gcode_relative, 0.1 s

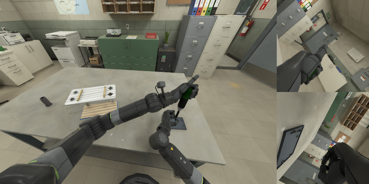R 462 -180 883, 41 -89 -21, 91 42 0, 0, tips 18 41 106, 19 54 108, 6 44 68, -10 41 61, -21 40 55. L 440 -231 1104, -29 -96 7, -95 28 -13, 0, tips 65 -95 80, 22 -41 77, 5 -39 77, -11 -36 75, -29 -44 76. Base. Head 7 38. Camera 105 11 1375, 75 10 -65, 13 -99 -1

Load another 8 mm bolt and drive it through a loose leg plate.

T2 G91 G1 X1.1 Y-0.2 Z-0.1 A0.2 B0.0 C1.5 S0.5
